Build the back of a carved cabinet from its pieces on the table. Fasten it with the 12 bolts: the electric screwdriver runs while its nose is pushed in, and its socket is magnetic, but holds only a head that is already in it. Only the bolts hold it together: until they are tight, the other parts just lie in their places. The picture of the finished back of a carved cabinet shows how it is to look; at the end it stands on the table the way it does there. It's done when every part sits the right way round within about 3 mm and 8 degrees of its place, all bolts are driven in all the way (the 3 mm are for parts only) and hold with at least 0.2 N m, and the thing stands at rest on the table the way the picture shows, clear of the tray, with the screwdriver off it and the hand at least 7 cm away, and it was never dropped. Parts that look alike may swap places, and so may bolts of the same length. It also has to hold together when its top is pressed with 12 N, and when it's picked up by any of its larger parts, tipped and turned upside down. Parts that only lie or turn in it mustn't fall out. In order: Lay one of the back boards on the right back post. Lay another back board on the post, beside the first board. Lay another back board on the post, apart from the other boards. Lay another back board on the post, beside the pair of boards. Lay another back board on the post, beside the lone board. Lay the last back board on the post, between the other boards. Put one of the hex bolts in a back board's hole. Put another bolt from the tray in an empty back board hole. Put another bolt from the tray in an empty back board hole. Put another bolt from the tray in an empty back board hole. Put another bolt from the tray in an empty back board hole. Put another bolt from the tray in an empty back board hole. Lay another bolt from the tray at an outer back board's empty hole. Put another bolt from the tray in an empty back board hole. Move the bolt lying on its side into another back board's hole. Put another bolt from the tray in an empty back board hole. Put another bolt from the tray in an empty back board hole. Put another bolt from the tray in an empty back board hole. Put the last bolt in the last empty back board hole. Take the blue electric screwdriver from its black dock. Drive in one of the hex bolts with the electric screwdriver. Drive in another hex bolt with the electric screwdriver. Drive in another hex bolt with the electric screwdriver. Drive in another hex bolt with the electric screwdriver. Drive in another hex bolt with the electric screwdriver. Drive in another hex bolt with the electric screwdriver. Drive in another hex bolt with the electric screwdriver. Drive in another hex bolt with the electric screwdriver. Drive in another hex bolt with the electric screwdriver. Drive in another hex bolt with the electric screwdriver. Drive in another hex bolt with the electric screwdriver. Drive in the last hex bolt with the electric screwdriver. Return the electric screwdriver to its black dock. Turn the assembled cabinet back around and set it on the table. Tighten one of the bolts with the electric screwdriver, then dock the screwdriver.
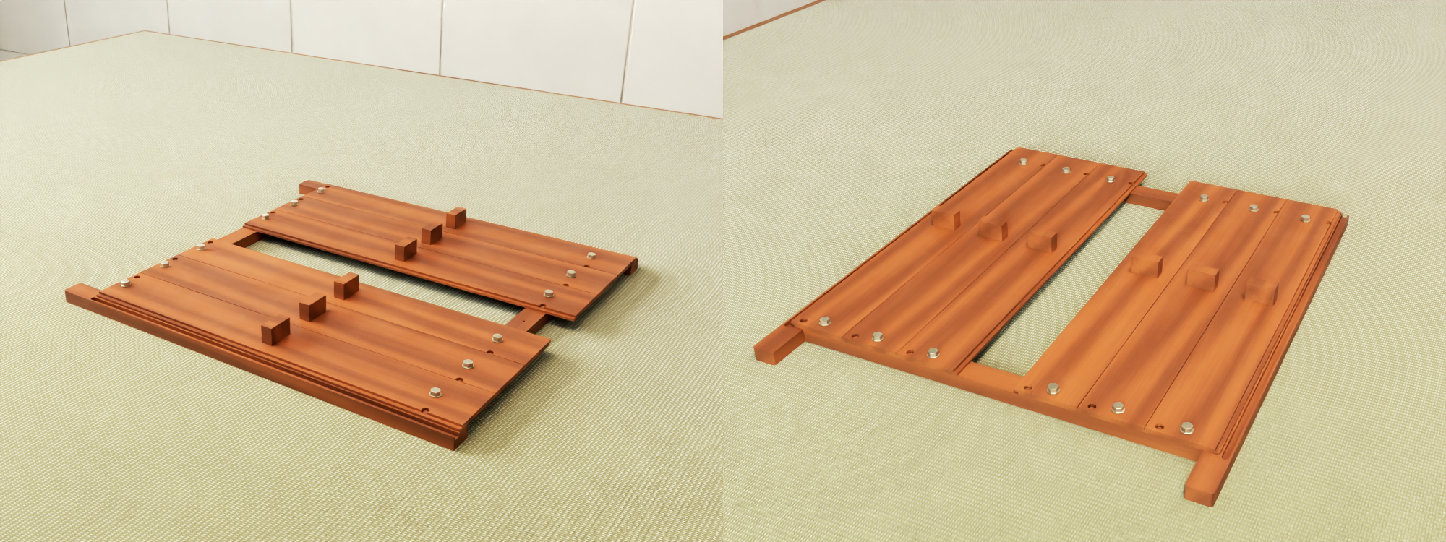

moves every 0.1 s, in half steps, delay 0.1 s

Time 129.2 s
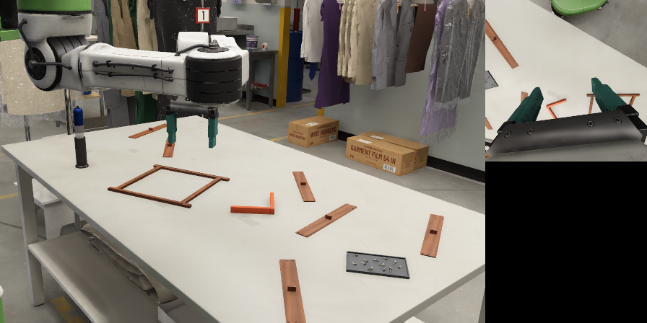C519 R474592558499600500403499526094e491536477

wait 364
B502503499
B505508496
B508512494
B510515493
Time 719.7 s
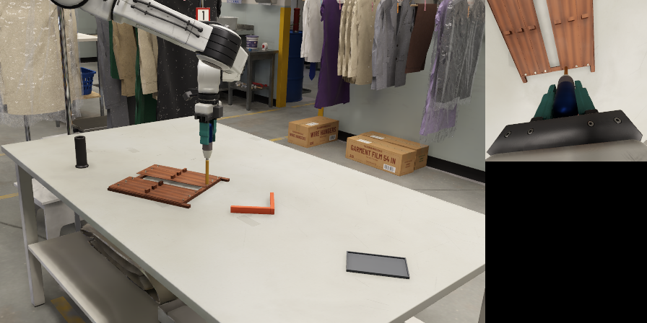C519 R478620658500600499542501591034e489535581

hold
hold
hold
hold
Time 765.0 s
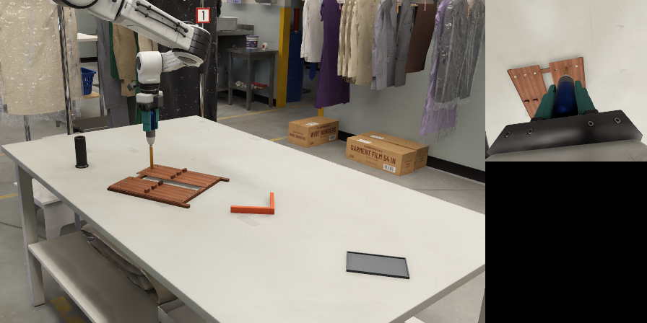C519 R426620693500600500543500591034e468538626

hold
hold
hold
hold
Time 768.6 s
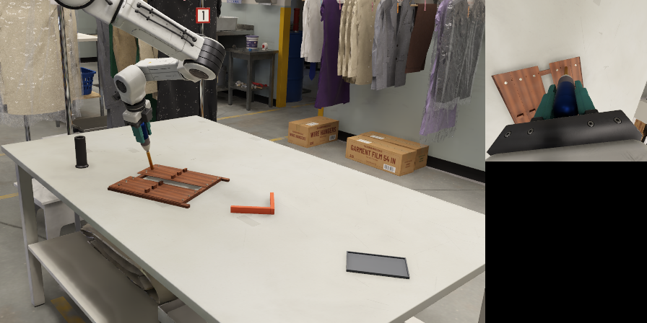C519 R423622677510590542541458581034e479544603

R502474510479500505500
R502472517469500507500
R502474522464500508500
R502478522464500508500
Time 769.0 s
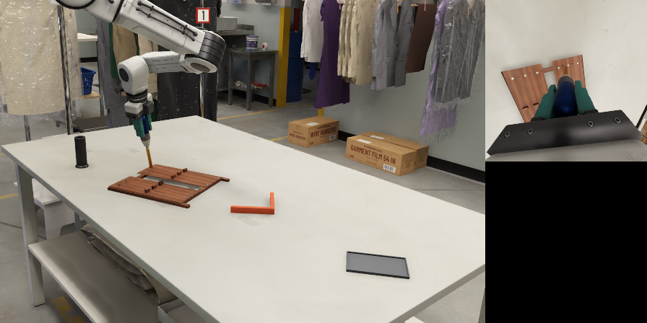C519 R423618680506597525542474587034e478538612

R502482517469500508500
R502488513477500506500
R503494511483500502500
R501498507490500502500
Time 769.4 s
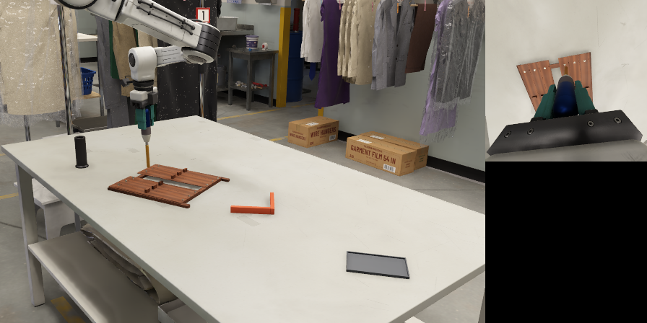C519 R424615683501600505543495590034e475536619

R501502503495500502500
hold
R500502500
hold
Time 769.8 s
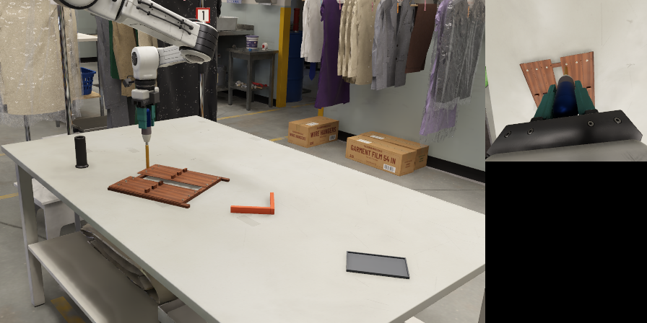C519 R424615684500600500543500591034e473536621

hold
hold
hold
hold
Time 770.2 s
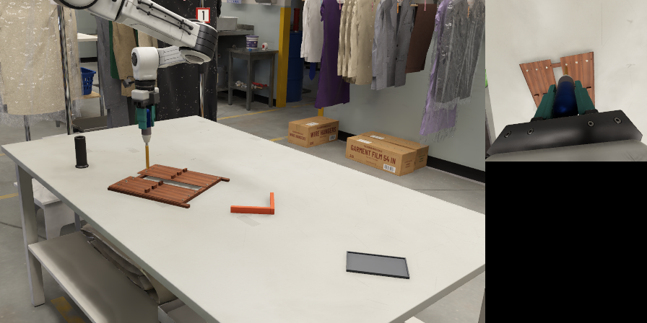C519 R424616684500600500542500591034e473536621

hold
hold
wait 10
R499498502
R497500501
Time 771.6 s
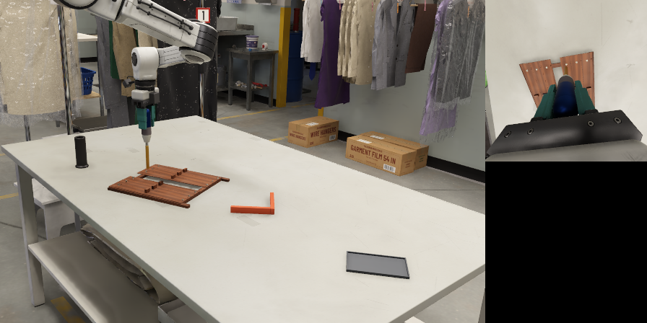C519 R424616684500600500543500591034e473536621

R494502503
R493504505
R493504505
R494504503
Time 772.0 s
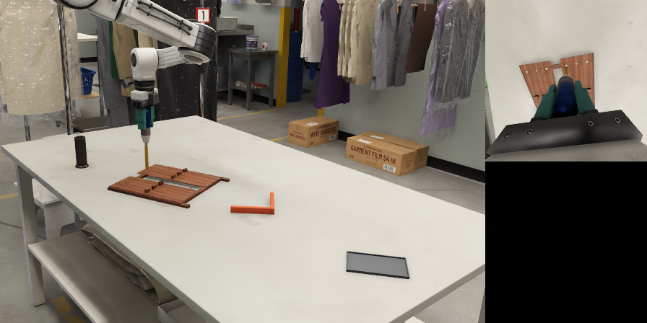C519 R423617685500600500543500591034e472537622

R497504501
R500506500
R500506500
R498504499
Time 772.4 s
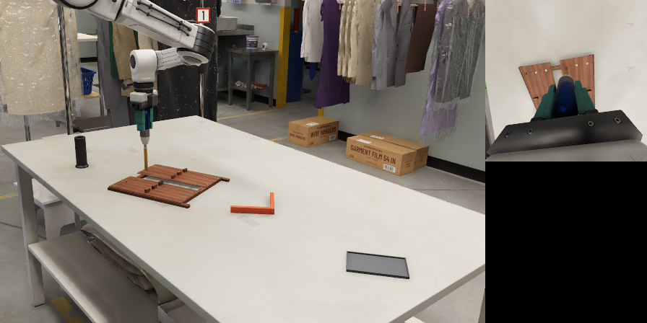C519 R422618685500600500543500590034e471537623

R498506499
R501508498
R501508498
hold
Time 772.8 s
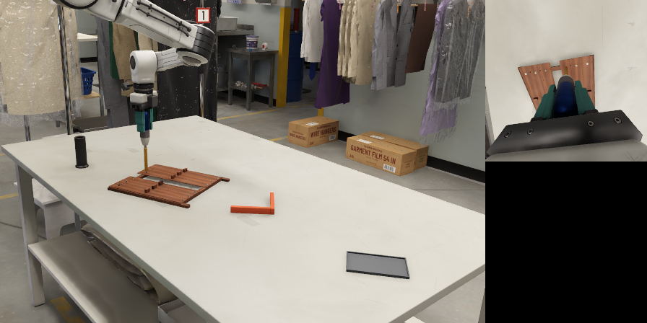C519 R422619685500600500542500591034e471538623

R499504497
hold
hold
hold
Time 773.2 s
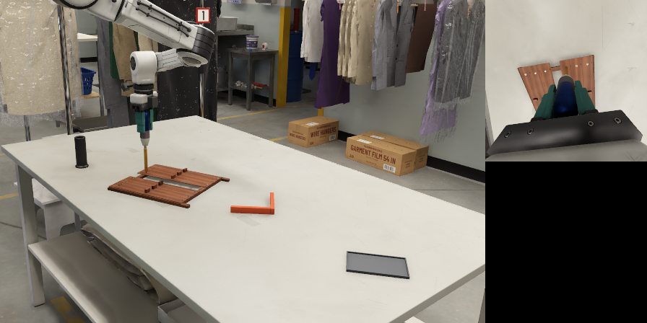C519 R422619685500600500543500590034e471538623

hold
hold
hold
R498506499
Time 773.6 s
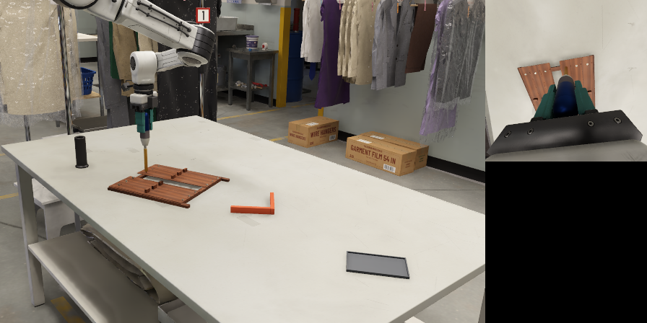C519 R422619685500600500543500590034e471538623

R499508497
R501510498
R501510498
R499510497
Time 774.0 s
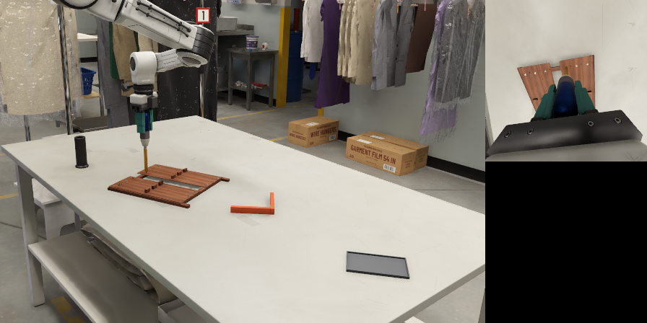C519 R422620685500600500543500591034e471538623

R499510497
hold
hold
R501510498
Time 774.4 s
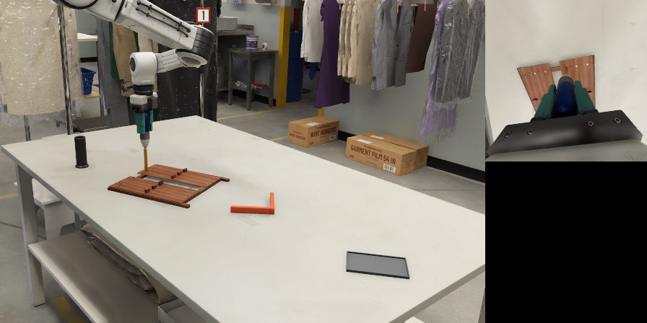C519 R422620685500600500543500591034e471538623

hold
hold
hold
hold
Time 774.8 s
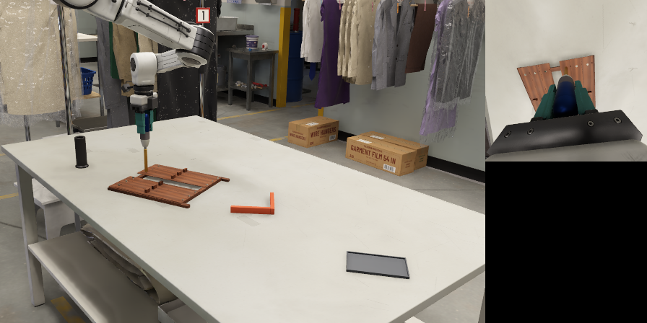C519 R422620685500600500542500591034e471538623

R499510497
hold
hold
hold
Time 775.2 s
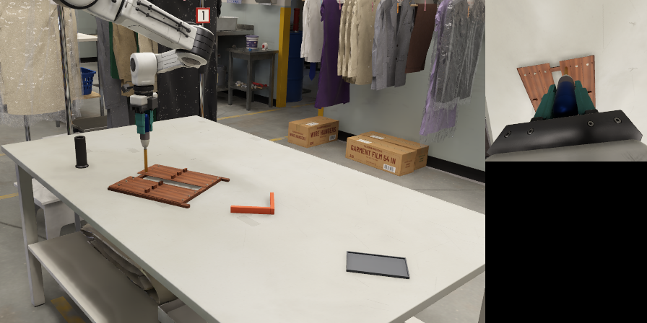C519 R422620685500600500542500591034e471538623

R501510498
hold
hold
R499510497
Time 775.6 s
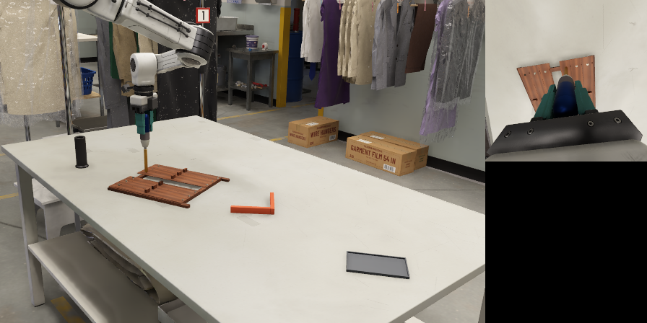C519 R422621685500600500542500591034e471538623

hold
hold
hold
hold
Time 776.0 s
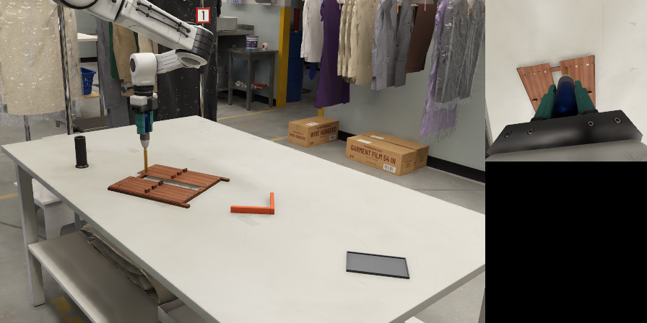C519 R422621685500600500542500591034e471538623

R501510498
hold
hold
R499510497
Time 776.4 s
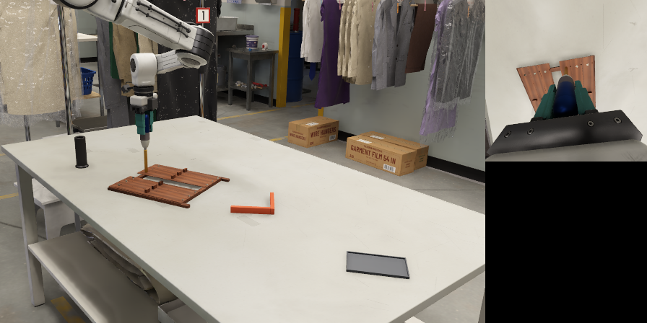C519 R422621685500600500542500591034e471538623

hold
hold
hold
hold
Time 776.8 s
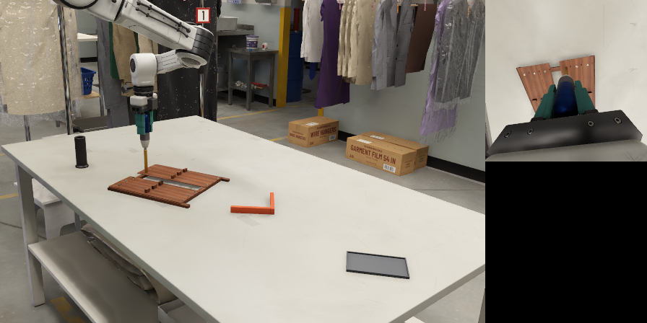C519 R422621685500600500542500591034e471538623

hold
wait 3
R500506496500500500500
R497504492505500498500
R496502487511500497500
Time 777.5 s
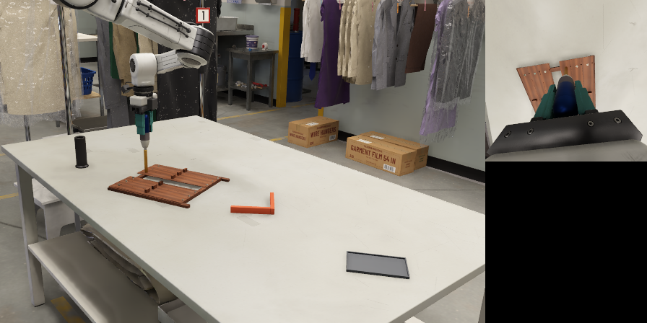C519 R422621685501600502542498591034e471538622

R492502476517500493500
R488506462528500490500
R485510454536500487500e521518450
R485514451536500487500
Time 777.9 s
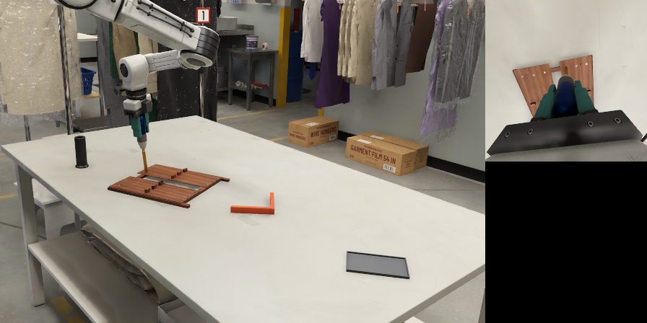C519 R420621679507598519541480589034e475538617

R485512456532500490500
R489508465524500492500
R491502478513500496500
R495490488503500499500
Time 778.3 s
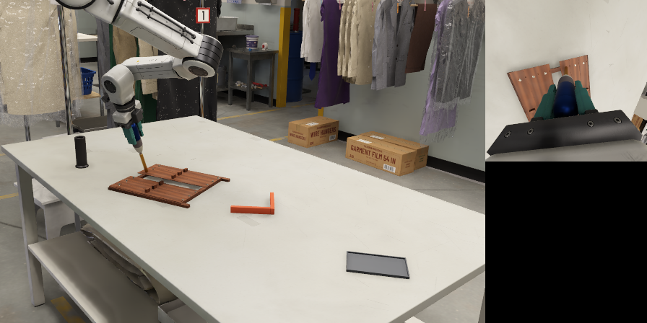C519 R417623670515590541539456581034e477544607

R498480495492500503500
R500474496481500506500
R499474493473500509500
R498474495467500512500
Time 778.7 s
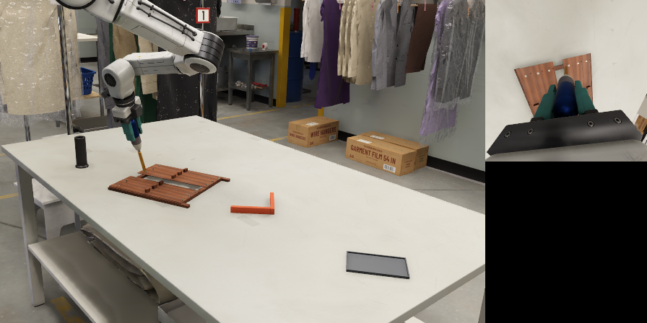C519 R417619669512594532540466585034e478541608

R498476495464500513500
R497482494467500512500
R497490496475500509500
R498494499483500507500
